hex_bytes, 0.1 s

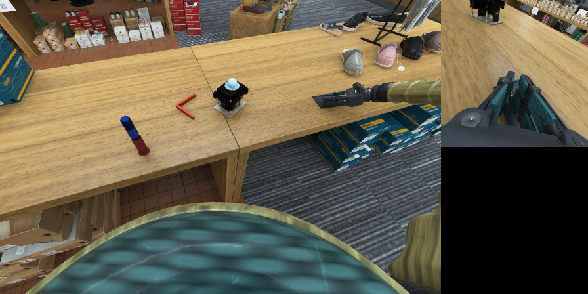R 551 622 754, -78 49 38, 44 0 90, 12. Base. Camera 655, 0 81 59, 100 0 0

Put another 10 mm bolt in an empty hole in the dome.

80080080080080C801F31800800800
